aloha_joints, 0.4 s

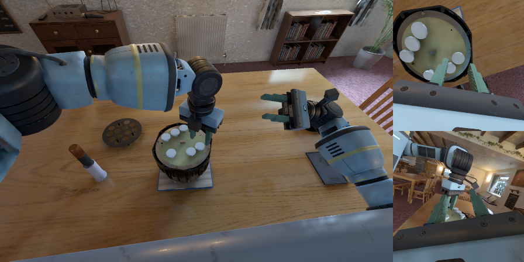R joints 42 40 -12 85 146 -81 -110, 475 -246 324, -1 97 26, 87 -12 48, 46. L joints 115 0 -104 79 101 -78 40, 470 -61 221, 0 0 -100, -60 -80 0, 42. Torso joints 472. Base. Camera 147 -9 629, 65 -8 -75, -12 -99 0
[2.015, 0.004, -1.819, 1.372, 1.754, -1.360, 0.692, 0.38, 0.727, 0.696, -0.211, 1.486, 2.547, -1.415, -1.912, 0.41, 0.472, 0.000, 0.000, 0.000]

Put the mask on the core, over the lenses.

[2.006, -0.003, -1.820, 1.343, 1.757, -1.363, 0.671, 0.38, 0.744, 0.687, -0.220, 1.459, 2.542, -1.424, -1.915, 0.41, 0.472, 0.017, 0.000, 0.000]
